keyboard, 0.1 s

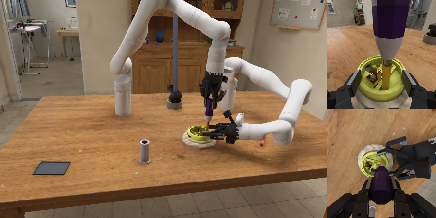R 227 377 977, 0 100 0, 66 0 -75, 32. L 230 509 966, -85 24 46, 47 0 88, 76. Camera 578, 2 39 92, 100 -4 0

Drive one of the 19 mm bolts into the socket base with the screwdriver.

R> x10 L> x1
